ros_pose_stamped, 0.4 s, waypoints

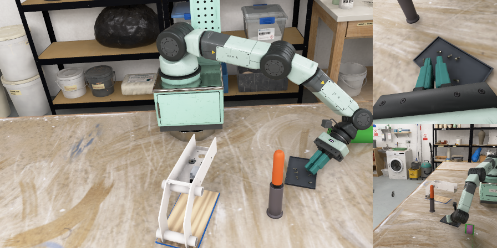R 319 403 793, 43 -71 -56, -85 -52 0, 10. Camera 1247 88 1579, -84 -8 -54, -4 100 -8
pose: {position: {x: 0.3185, y: 0.4031, z: 0.7927}, orientation: {x: 0.771, y: -0.432, z: 0.408, w: 0.229}}
gripper: {position: 0.0104}

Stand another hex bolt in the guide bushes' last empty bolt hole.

pose: {position: {x: 0.3191, y: 0.4027, z: 0.7795}, orientation: {x: 0.771, y: -0.431, z: 0.408, w: 0.229}}
